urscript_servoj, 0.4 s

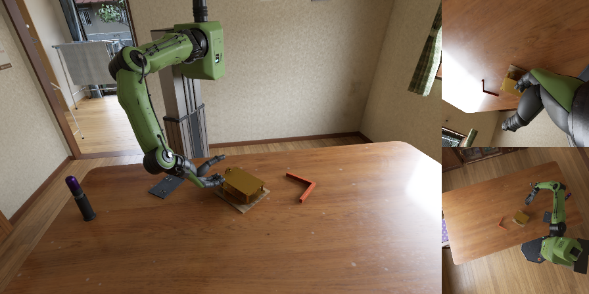R joints -57 95 73 62 -128, 359 -455 986, 49 87 -4, -11 2 -99, 79, tips 15 0 124, 21 94 126, 4 94 126, -12 95 122. Torso joints 780. Base. Camera 671 -997 1440, -42 75 -51, 89 46 -6
servoj([-1.0018, 1.6633, 1.2757, 1.0839, -2.2384])
rq_move(44)
set_thumb([0.015, 0.000, 0.124])
set_index([0.021, 0.094, 0.126])
set_middle([0.004, 0.094, 0.126])
set_ring([-0.012, 0.095, 0.122])
set_torso([0.780])
set_base([0.000, 0.000, 0.0000])

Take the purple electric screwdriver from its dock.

servoj([-0.9401, 1.5411, 1.3019, 0.9151, -2.0587])
rq_move(43)
set_thumb([0.015, -0.001, 0.124])
set_index([0.021, 0.094, 0.125])
set_ring([-0.013, 0.095, 0.122])
set_torso([0.778])
